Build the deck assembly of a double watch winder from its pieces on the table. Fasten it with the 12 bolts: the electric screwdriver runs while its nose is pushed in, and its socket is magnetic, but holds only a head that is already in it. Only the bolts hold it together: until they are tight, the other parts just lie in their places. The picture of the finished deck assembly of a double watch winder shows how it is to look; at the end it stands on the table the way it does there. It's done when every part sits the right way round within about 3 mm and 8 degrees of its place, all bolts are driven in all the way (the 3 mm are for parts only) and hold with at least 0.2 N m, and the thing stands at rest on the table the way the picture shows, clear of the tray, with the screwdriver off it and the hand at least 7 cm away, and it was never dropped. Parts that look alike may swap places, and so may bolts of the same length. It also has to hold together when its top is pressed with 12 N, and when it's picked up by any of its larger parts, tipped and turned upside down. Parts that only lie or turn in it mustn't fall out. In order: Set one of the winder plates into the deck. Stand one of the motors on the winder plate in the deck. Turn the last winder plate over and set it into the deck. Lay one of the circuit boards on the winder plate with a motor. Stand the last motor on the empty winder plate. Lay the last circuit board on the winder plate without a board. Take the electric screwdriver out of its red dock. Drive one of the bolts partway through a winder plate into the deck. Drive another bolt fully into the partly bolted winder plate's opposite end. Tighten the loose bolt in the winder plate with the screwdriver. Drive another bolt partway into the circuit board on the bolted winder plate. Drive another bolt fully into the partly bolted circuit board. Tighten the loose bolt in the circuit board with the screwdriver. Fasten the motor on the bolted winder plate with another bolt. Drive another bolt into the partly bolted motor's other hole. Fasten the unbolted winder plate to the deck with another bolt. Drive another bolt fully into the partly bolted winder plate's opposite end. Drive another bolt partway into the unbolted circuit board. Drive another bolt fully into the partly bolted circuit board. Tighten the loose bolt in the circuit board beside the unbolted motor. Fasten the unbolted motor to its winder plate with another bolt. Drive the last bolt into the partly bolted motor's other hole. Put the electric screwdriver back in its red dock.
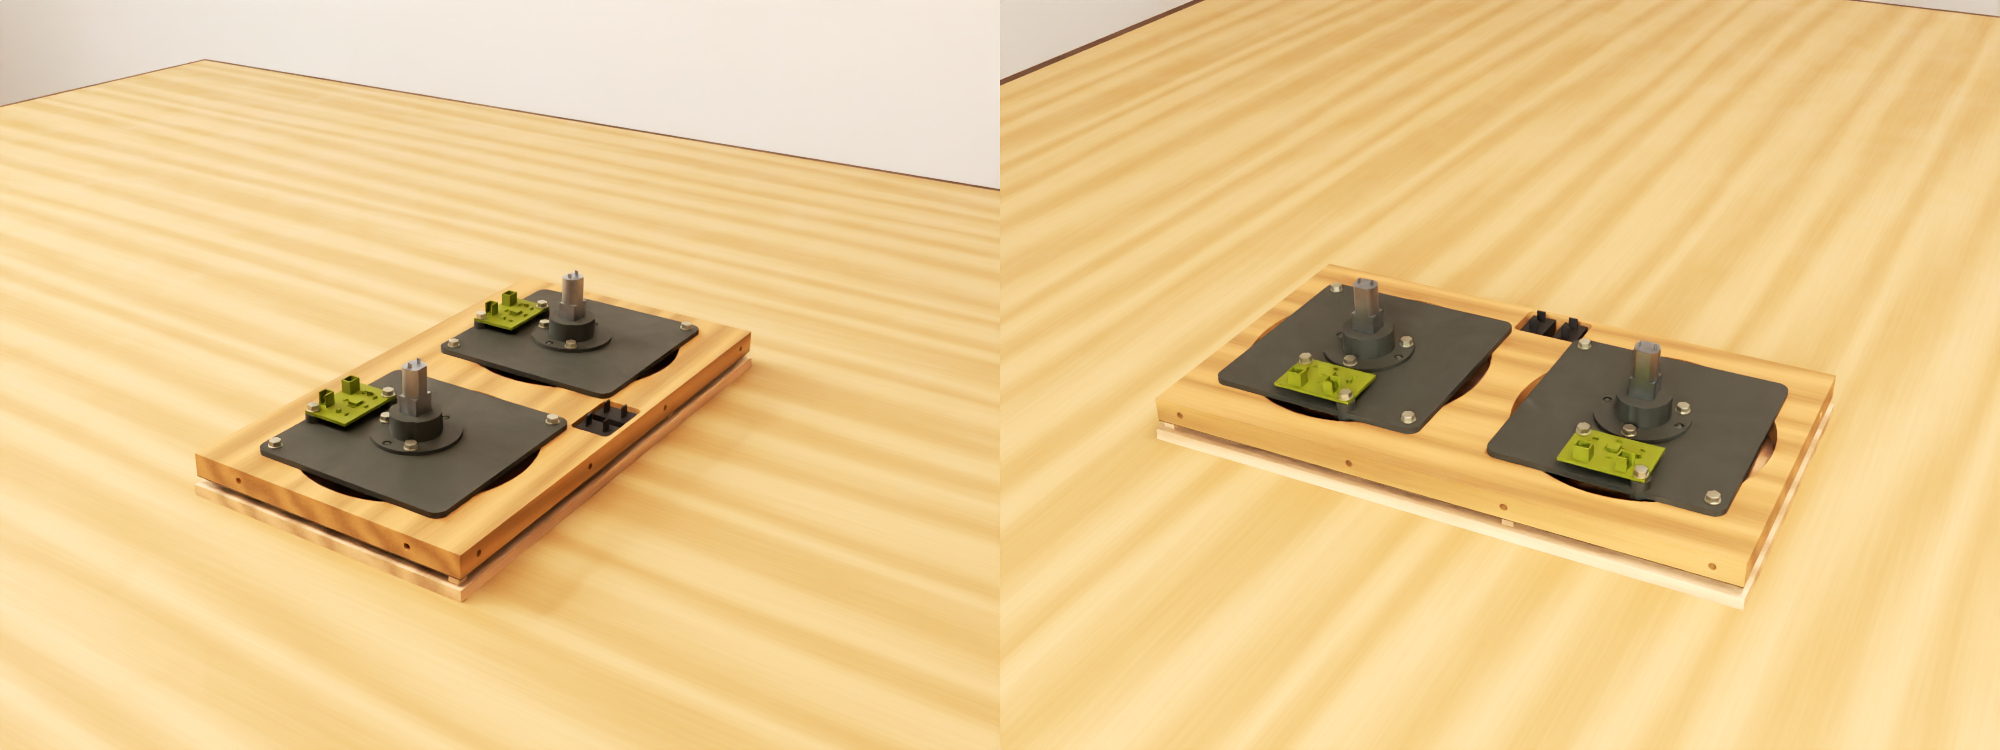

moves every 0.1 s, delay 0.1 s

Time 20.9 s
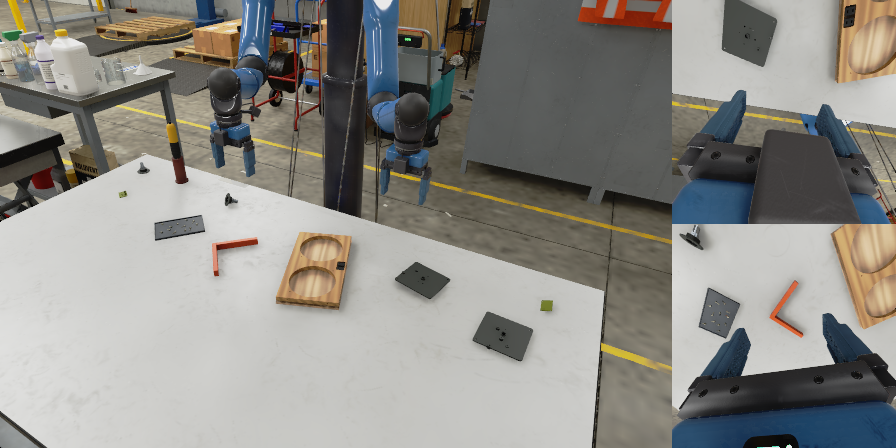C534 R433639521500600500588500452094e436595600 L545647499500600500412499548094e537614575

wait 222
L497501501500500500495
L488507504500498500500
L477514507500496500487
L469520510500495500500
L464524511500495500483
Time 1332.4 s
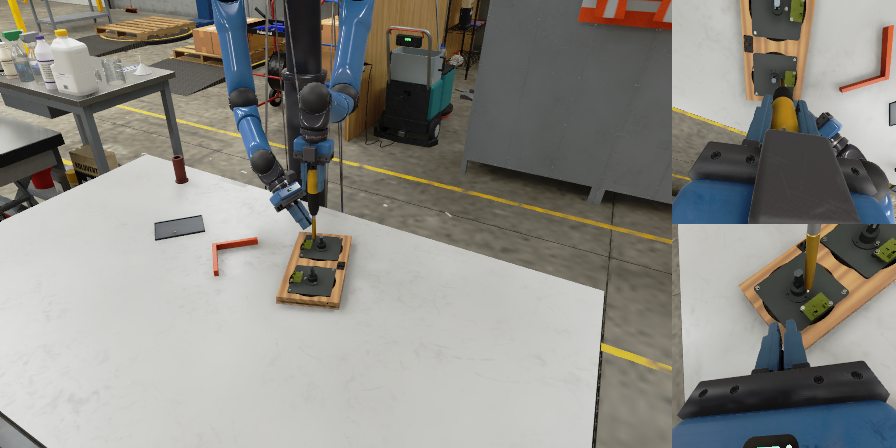C534 R483686523559567455440500420008e422625622 L486646506496599486403499523031e506612589

L500501501
L500501501
L500500501
hold
hold
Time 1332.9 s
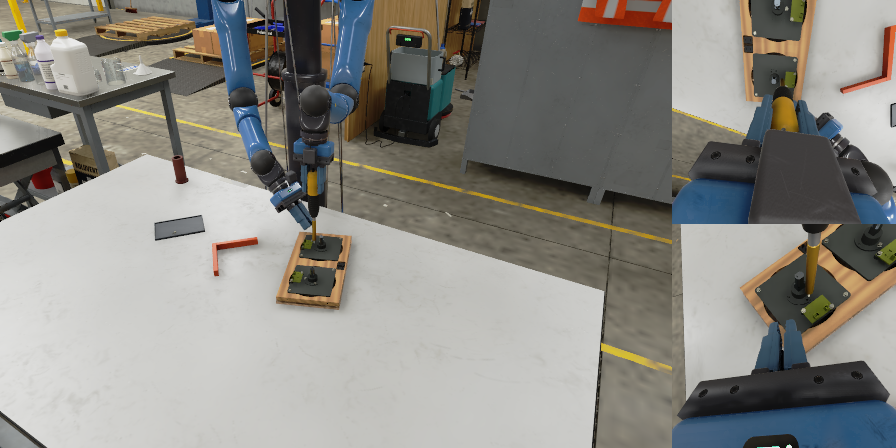C534 R482686523559567455440500420008e422625622 L486647506496599486403499523031e506612589

hold
hold
hold
hold
hold
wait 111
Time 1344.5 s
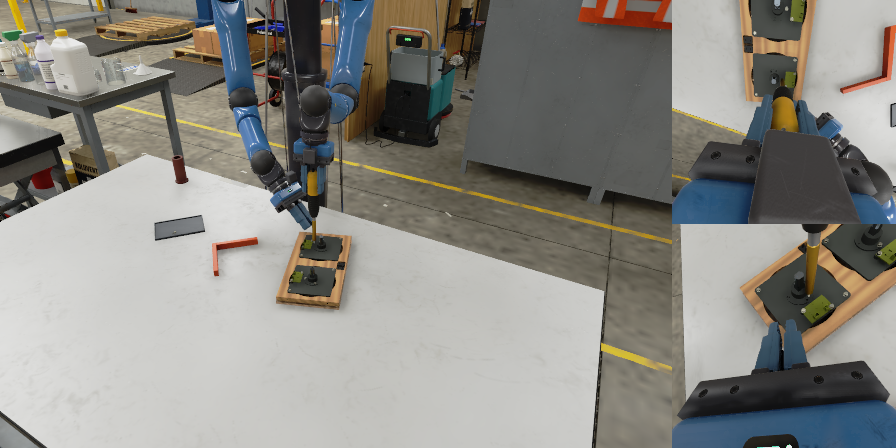C534 R482686523559567455440500420008e422625622 L486647506496599486403499523031e506612589

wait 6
L500499501
L502501501
L503502501
L502502500
L501502500500500499500
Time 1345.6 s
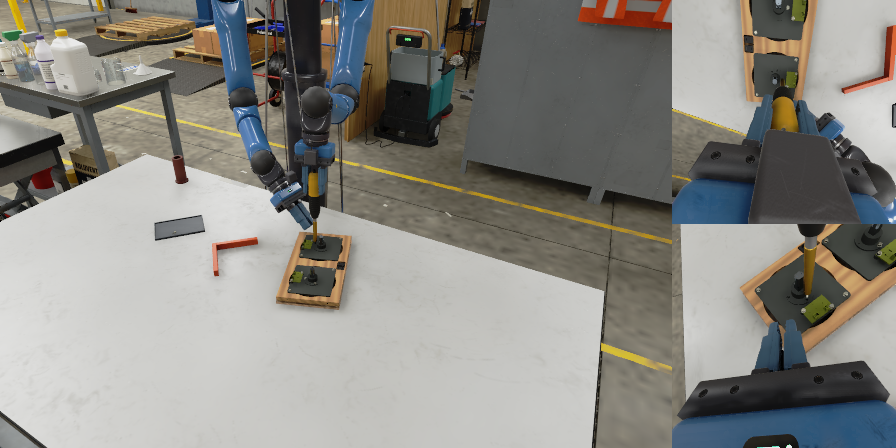C534 R482686523559567455440500420008e422625622 L487648506496599486403499523031e506613589

L500502501
L499501501
hold
L500500500
hold
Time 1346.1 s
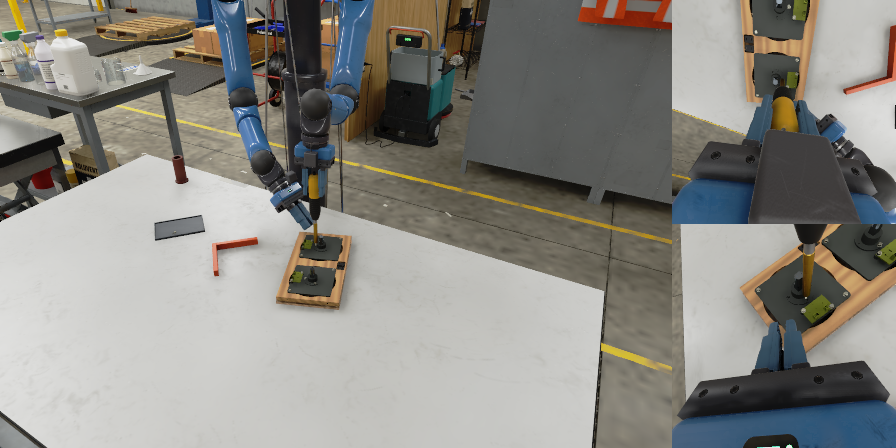C534 R482686523559567455440500420008e422625622 L487649506497599486403500523031e506613590

L501500500
L501501501
hold
hold
L500501500500500500500
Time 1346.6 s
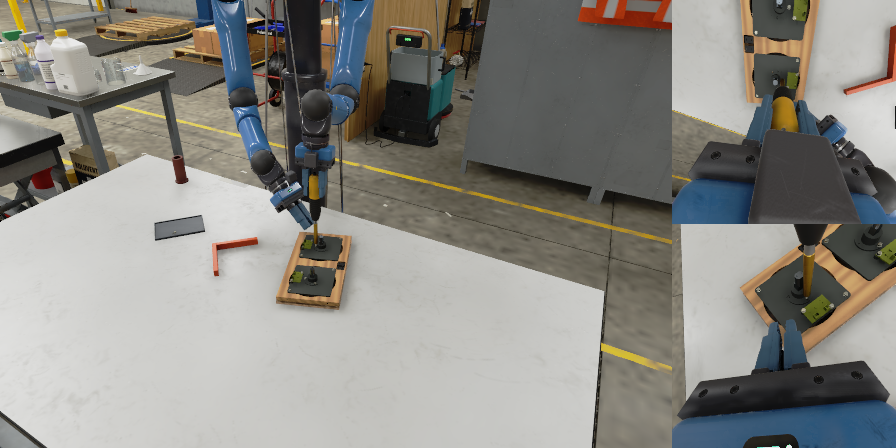C534 R482686523559567455440500420008e422625622 L487649506496599486403500523031e507613590

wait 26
L500501501
L499500501
L498499501
L498499501
hold
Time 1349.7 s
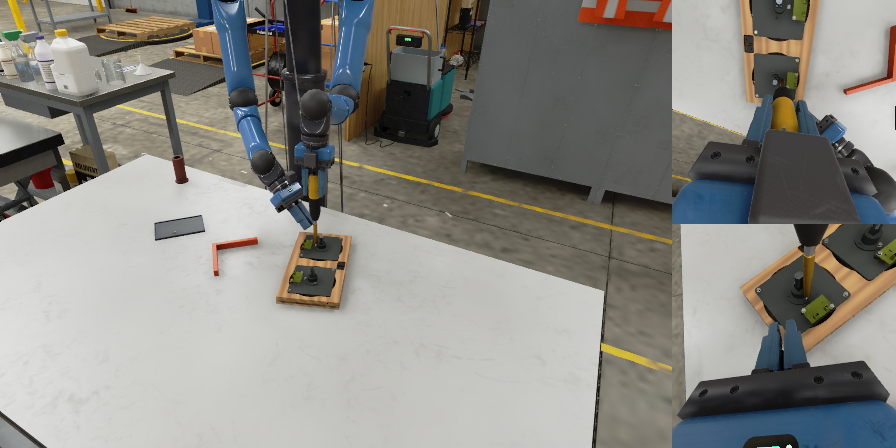C534 R482686523559567455440500420008e422625622 L487649506497599486403500523031e506613590

hold
hold
L501500500
hold
hold
hold
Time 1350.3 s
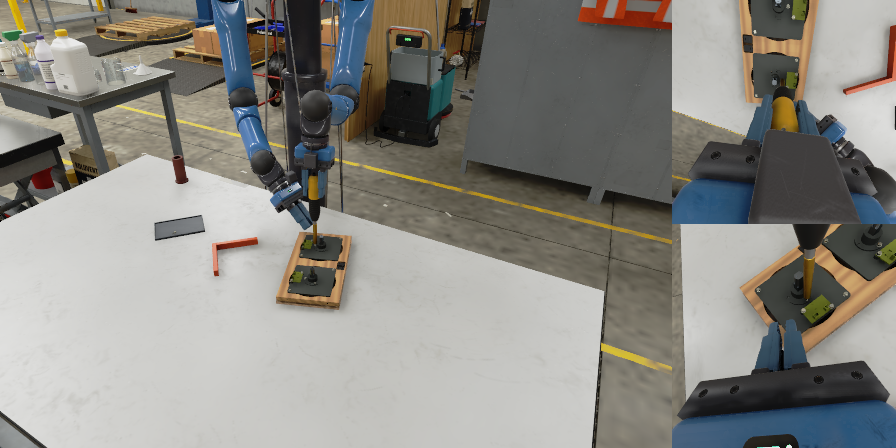C534 R482686523559567455440500420008e422625622 L487650506496599486403499523031e506613590

hold
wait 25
L501500501
L500501501
L500502501
L500501500
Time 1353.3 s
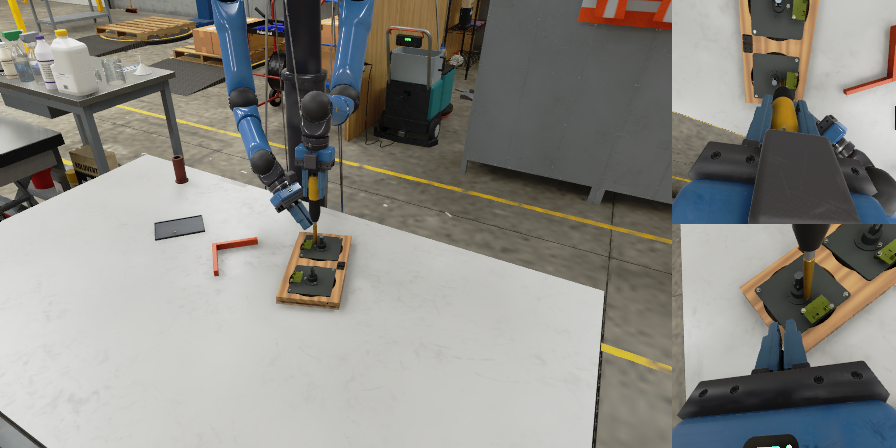C534 R482686523559567455440500420008e422625622 L487651506496599486403499523031e507613590

L501500500
L501500501
hold
hold
hold
hold
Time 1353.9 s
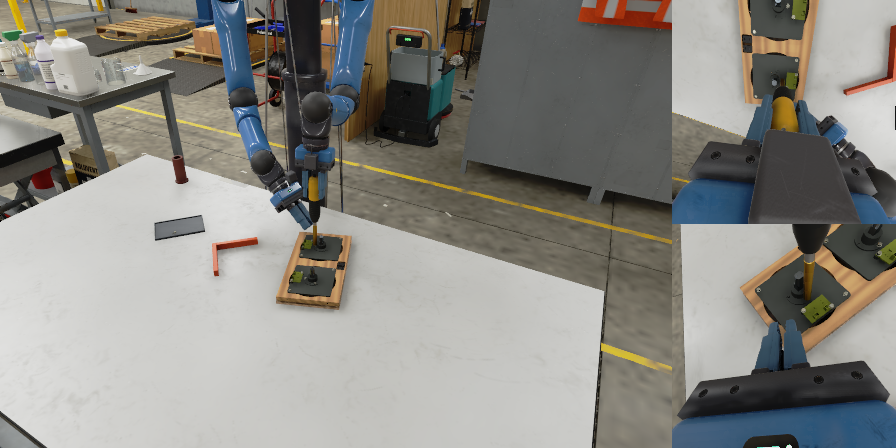C534 R482686523559567455440500420008e422625622 L487651506496599486403499523031e507614591

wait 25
R500505500 L501501501
R501512500 L501502502
R501511500 L501504502
R501507500 L501505501
R500506500 L501505501
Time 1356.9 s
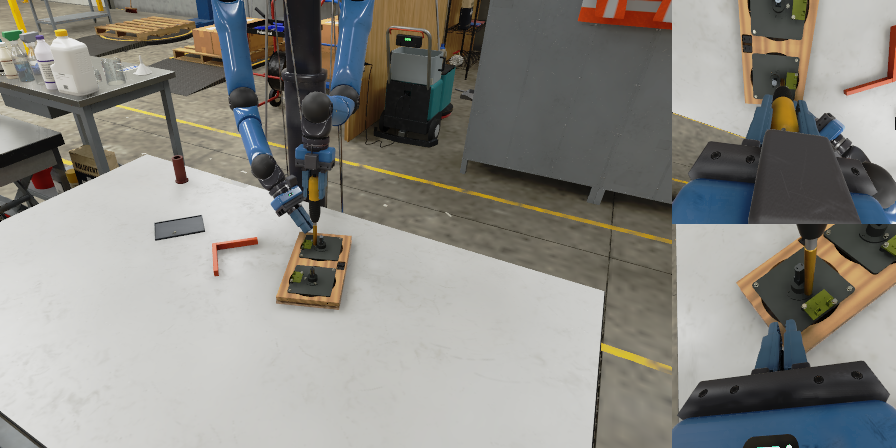C534 R483690523560567455440500420008e423624620 L487651507496599485403499523031e507614591

R500505500
R501504500
hold
hold
hold
